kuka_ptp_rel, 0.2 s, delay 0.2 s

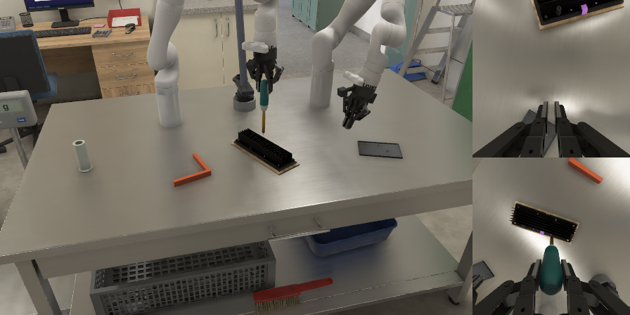R joints 49 20 2 94 -1 65 -93, 350 -11 244, 0 0 -100, -72 -69 0, 31. L joints -40 35 -46 118 9 34 74, 437 275 114, 4 -33 -94, -99 -15 1, 10. Camera 1579 -364 778, -82 17 -54, 21 98 -2

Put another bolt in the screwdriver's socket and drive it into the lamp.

R: PTP_REL {A1 -0.04, A2 -0.10, A3 0.00, A4 0.20, A5 0.00, A6 -0.10, A7 0.04}
R: GRIP(0.0)
L: PTP_REL {A1 6.40, A2 -2.40, A3 6.54, A4 0.16, A5 0.50, A6 0.13, A7 -10.61}
